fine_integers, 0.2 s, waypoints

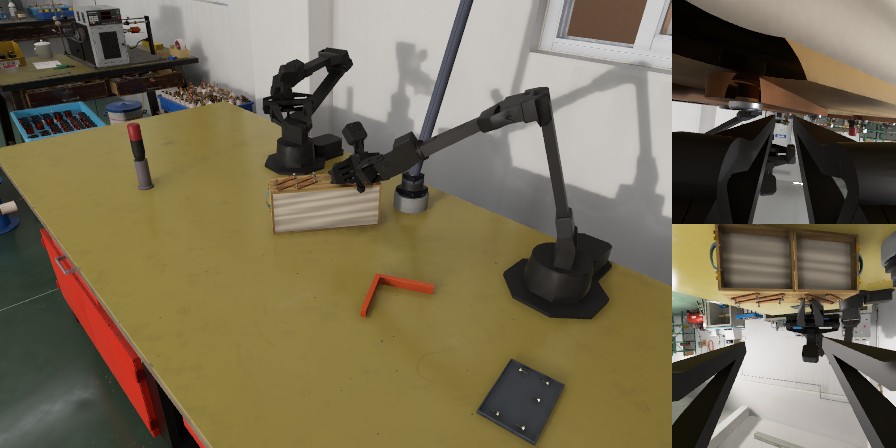R 197 -277 222, 35 88 -32, -93 37 -2, 66. L 212 -91 143, -10 -92 -38, 100 -9 -4, 15. Camera 1002 781 664, -58 -64 -50, -74 67 1
19713,-27722,22157,-11274,16294,7799,6597,21195,-9114,14264,15597,14610,-10863,1523

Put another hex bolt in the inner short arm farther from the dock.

19707,-27721,22154,-11270,16294,7806,6598,21547,-8140,15325,15415,14772,-10952,1523
